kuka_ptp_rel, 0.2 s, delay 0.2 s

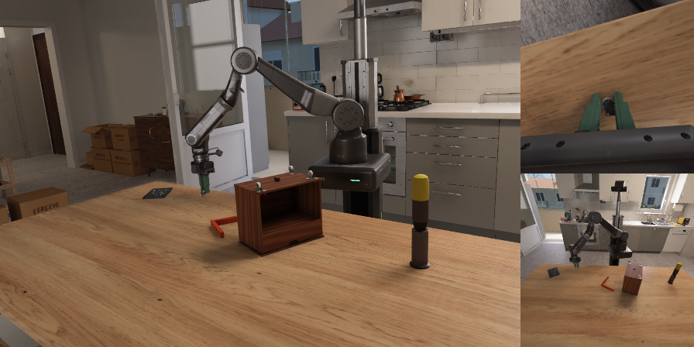R joints 69 65 68 4 50 -49, 221 -570 31, 4 5 -100, 39 92 6, 17. Torso joints 495. Base. Camera 1688 466 503, -86 -45 -23, -45 89 -7

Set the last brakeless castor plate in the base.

PTP_REL {A1 -1.84, A2 1.88, A3 -3.12, A4 -5.18, A5 6.15, A6 1.36}
GRIP(15.0)
